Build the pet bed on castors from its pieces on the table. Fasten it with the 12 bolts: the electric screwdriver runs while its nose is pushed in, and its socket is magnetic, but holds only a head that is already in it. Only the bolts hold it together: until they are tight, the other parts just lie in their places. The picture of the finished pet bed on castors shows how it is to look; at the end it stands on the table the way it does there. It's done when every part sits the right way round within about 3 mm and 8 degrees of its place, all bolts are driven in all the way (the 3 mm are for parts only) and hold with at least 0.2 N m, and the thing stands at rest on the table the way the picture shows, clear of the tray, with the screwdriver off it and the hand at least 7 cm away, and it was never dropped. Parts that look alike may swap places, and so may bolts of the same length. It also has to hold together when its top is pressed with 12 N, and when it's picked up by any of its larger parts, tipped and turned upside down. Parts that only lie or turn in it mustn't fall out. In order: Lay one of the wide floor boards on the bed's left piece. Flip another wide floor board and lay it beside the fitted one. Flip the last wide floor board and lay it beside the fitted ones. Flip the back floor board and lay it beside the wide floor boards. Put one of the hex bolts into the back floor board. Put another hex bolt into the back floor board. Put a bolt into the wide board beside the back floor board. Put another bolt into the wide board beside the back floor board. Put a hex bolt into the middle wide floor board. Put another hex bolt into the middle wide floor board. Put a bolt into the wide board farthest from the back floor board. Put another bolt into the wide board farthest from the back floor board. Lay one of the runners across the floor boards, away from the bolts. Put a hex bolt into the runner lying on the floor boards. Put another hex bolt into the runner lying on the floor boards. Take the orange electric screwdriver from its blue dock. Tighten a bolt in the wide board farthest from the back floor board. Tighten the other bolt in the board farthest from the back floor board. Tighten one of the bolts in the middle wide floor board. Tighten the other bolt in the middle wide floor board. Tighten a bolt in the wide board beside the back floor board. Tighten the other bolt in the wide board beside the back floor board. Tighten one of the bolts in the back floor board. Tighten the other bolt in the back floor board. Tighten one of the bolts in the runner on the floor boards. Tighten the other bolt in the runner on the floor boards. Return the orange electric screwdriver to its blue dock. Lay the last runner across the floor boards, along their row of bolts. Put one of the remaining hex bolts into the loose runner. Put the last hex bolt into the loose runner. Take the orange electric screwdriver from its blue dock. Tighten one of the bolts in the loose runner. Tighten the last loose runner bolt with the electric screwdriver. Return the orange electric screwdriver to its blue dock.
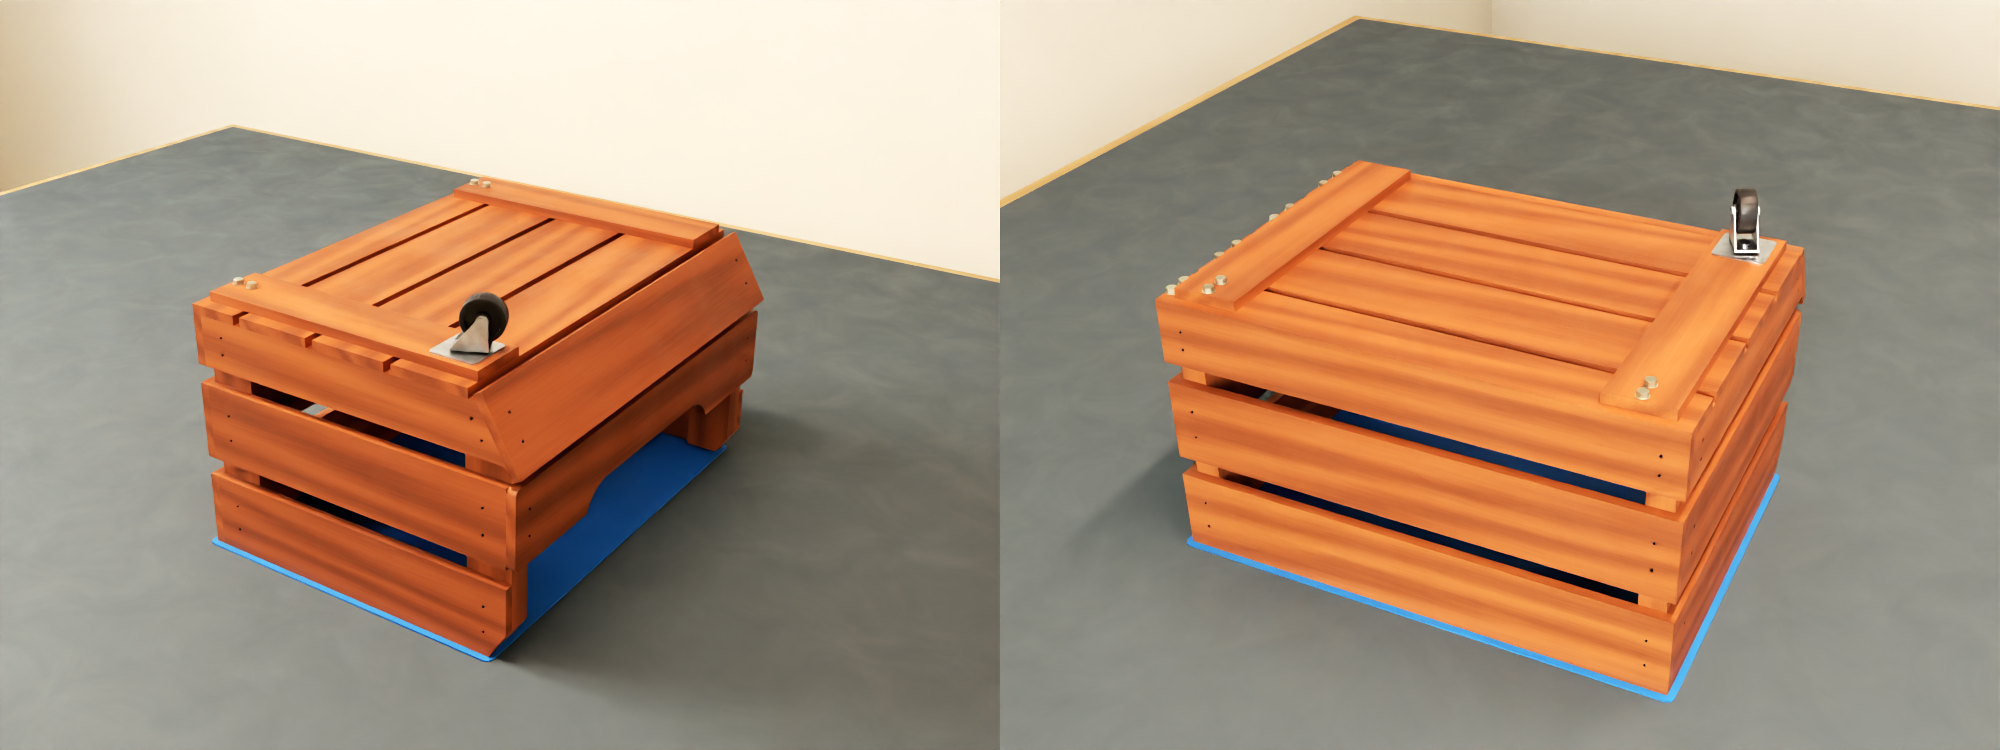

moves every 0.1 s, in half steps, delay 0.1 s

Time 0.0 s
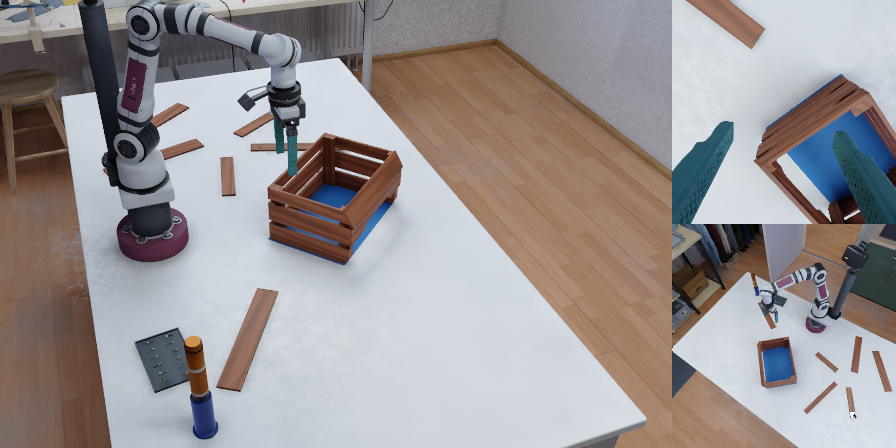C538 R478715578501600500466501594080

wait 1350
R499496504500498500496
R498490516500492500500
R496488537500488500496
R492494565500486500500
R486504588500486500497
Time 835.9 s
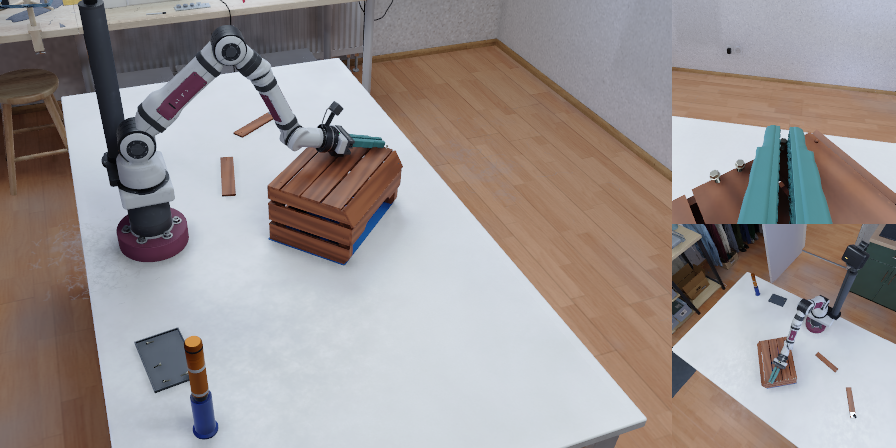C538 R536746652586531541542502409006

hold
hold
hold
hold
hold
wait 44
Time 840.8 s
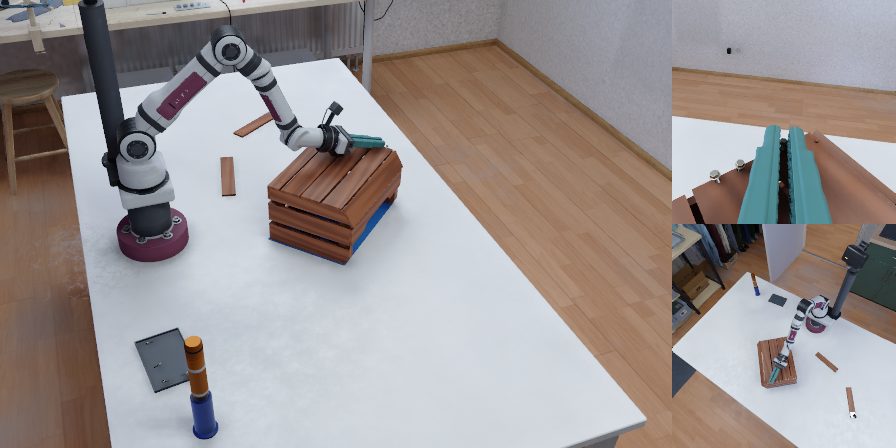C538 R536746652586531541542502409006

hold
hold
hold
hold
hold
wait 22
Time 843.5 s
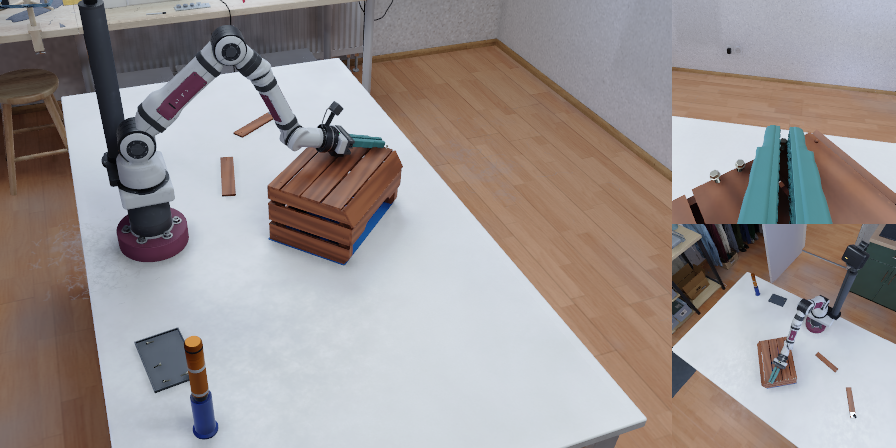C538 R536746652586531541542502409006

hold
hold
hold
hold
hold
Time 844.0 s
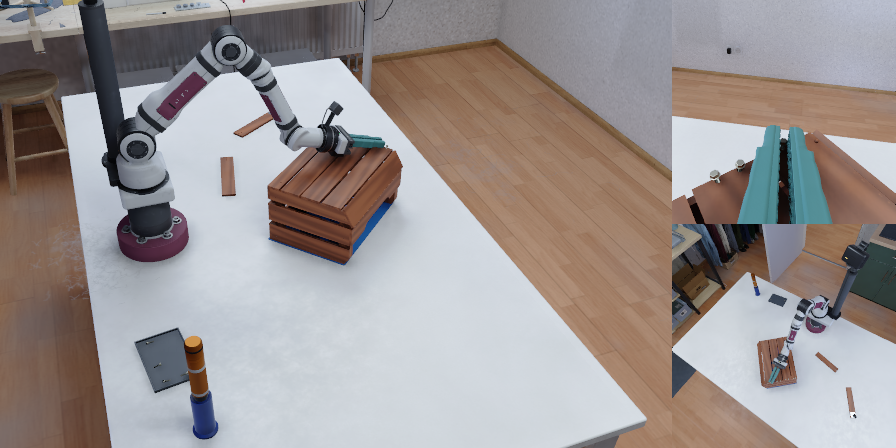C538 R536746652586531541542502409006

hold
hold
hold
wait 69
R500500500500500500514
R500500500500500500505
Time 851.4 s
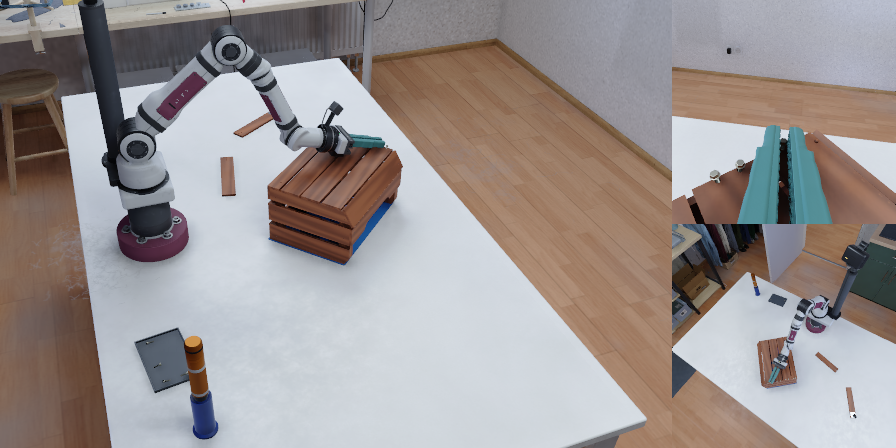C538 R536746652586531541542502409006

hold
hold
R500496500
R499482502498498499500
R498466503493496499511
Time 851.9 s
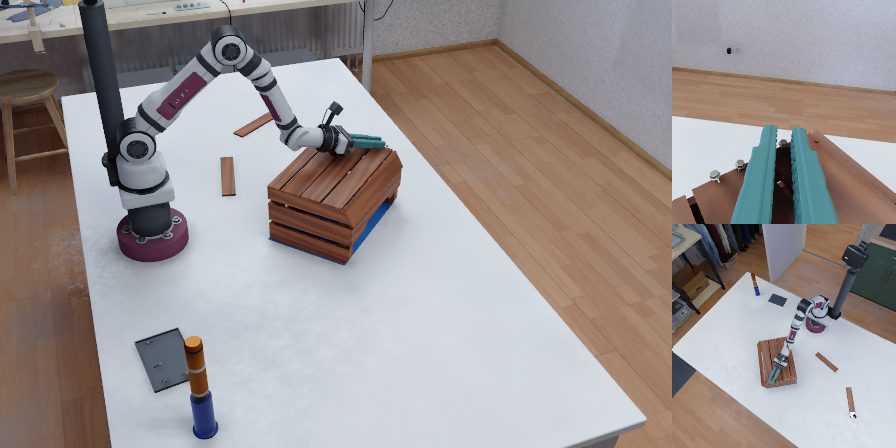C538 R536746652586531541542502409011

R496452505484490500500
R494446508474484500521
R493448512470480499500
R490452515467480499513
R487458520468478498500
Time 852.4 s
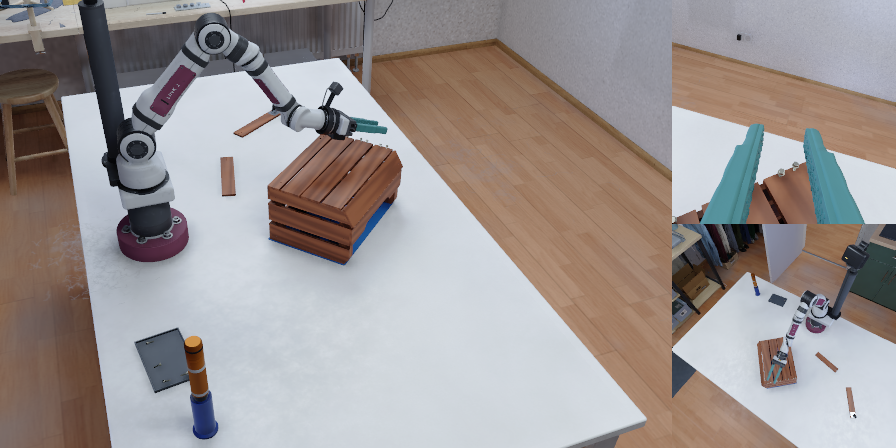C538 R535735653582537544551488415032

R484462526468476498511
R482468529468476498500
R479474532468476498500
R476480537470474496500
R474484538470474496500
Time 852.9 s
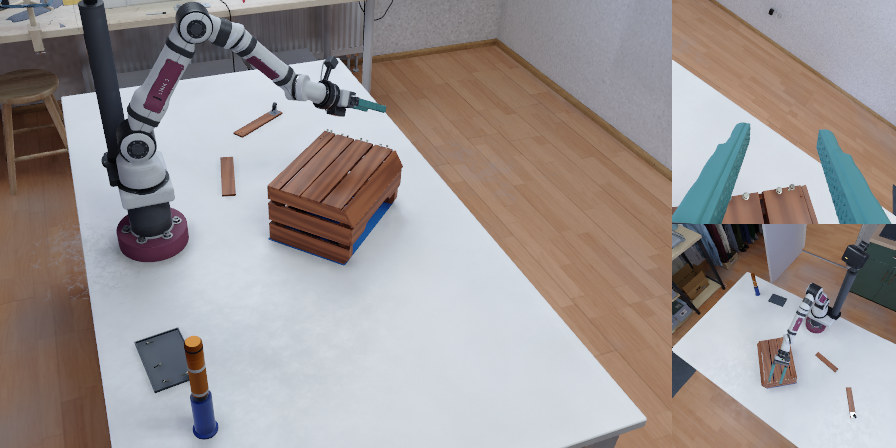C538 R530725660574548547566464434054

R472490542471474498500
R472492544473474496500
R470498547473472496500
R467500551473472496500
R464504551473472496500
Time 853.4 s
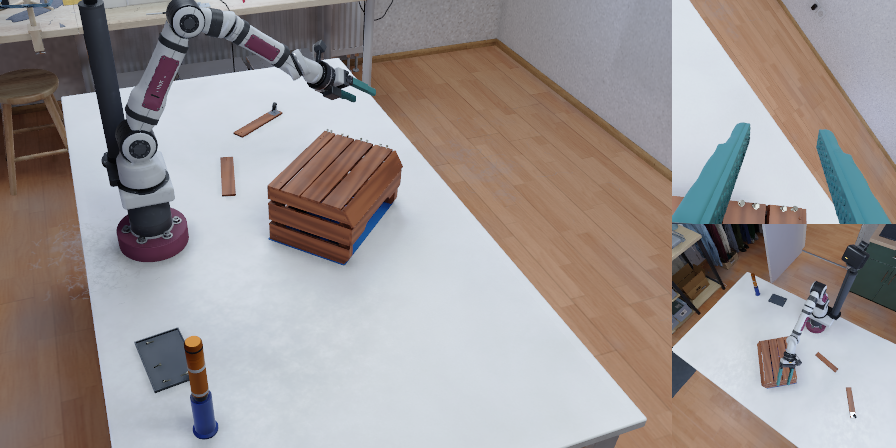C538 R523722671565558550576447462054

R462506551474470494500
R459510552474470494500
R458514553474470494500
R458518553474470494500
R456520555475470496500
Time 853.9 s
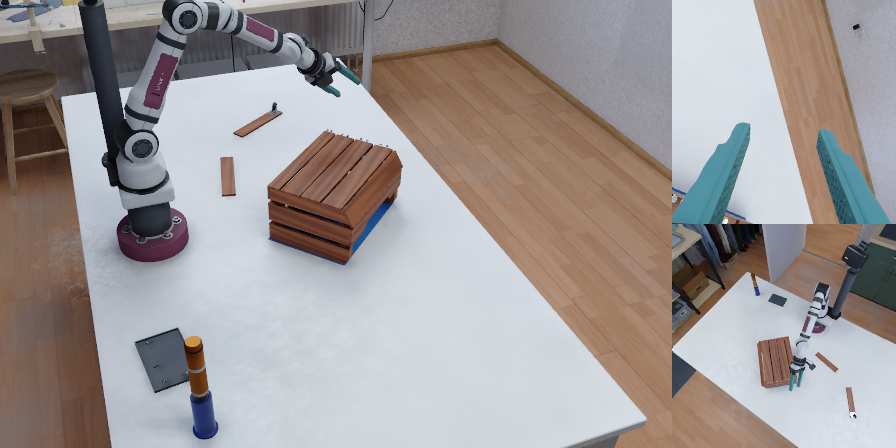C538 R513724684556566550578438496054

R453522555475468496500
R452524554475468496500
R452526554475468496500
R451528555478468495500
R449530554478468495500
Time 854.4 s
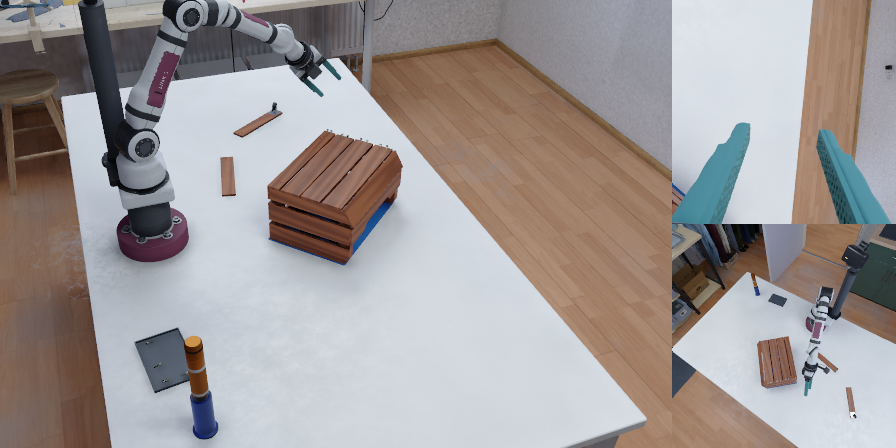C538 R501730698546575548571437531054

R448530553478468495500
R446534552478466495500
R444534550481466495500
R444534548481466495500
R447534544481466495500
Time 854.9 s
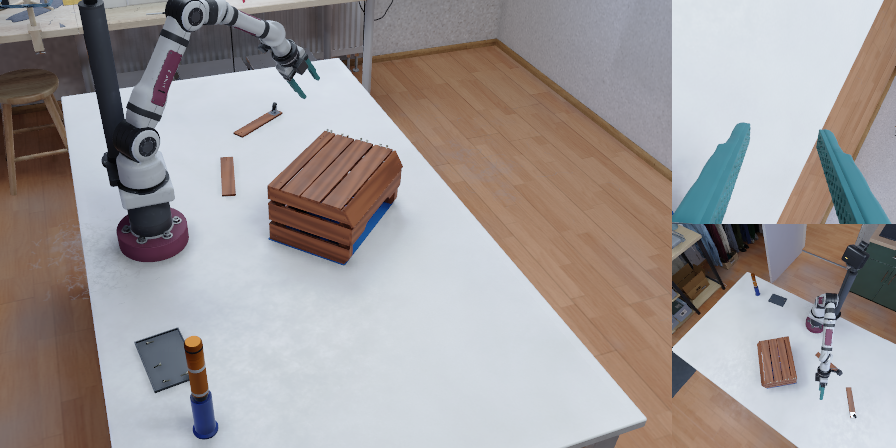C538 R487738712536582544555443561054

R449536544481466495500
R449538544481466495500
R449538544483466496500
R449538541483464496500
R449538538483464496500
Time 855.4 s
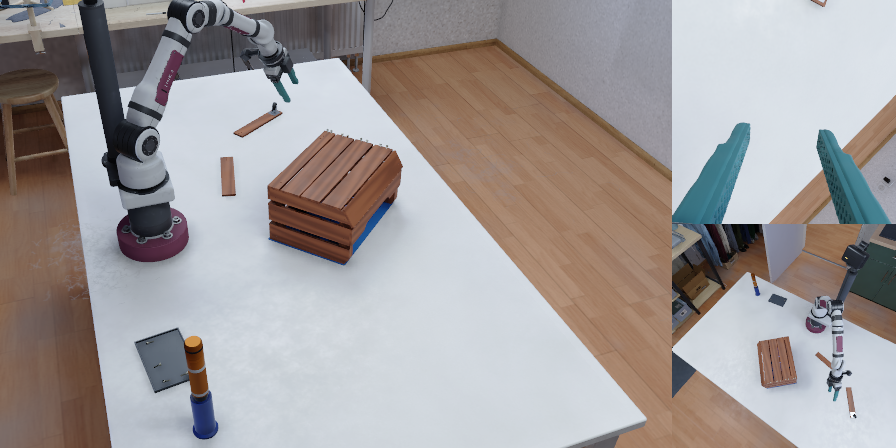C538 R472749724527588538527455585054

R448540536483464496500
R451540535483464496500
R453538534484466498500
R455536531484466498500
R456534529484464498500
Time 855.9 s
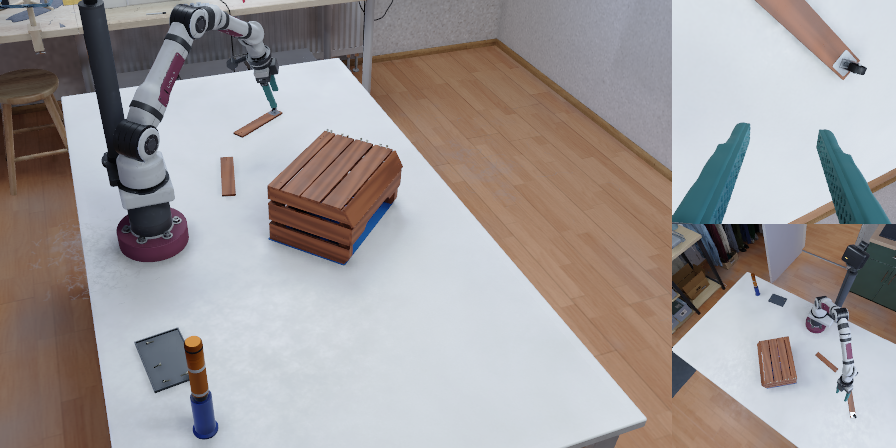C538 R461758733521593532500467595054

R459534529486464499500
R462534526486464499500
R464534523486464499500
R468532518487464497500
R471532518487462497500
